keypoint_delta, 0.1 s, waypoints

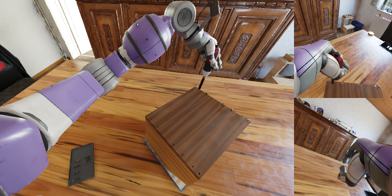R 520 253 159, 13 85 52, 40 -52 76, 2, tips 18 34 107, 18 59 108, 6 43 74, -10 41 66. L 252 222 376, 46 76 -46, -60 -11 -79, 0, tips 15 -41 122, 24 -47 125, 8 -49 122, -10 -43 55. Base. Head 28 46. Camera 556, 0 72 70, 100 0 0

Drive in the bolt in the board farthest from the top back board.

R500501501t500500500i500500500m500500499r500500500 L500505500500500500500500500t505473487i493519490m497510493r500500501 B500500500
